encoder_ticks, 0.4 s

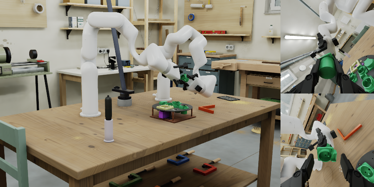R joints 58 2 -20 132 97 46 -68, 404 96 226, 0 90 -43, 50 -37 -78, 66. L joints 28 41 -41 138 93 141 130, 402 155 204, 0 -91 42, -50 -36 -78, 34. Camera 1681 -1496 498, -70 69 -18, 70 72 0
2706,2071,1821,3555,3153,2577,1270,66,2366,2516,1578,3619,3103,3649,3530,34

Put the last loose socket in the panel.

2708,2083,1824,3547,3166,2575,1264,66,2366,2516,1578,3619,3103,3649,3530,0
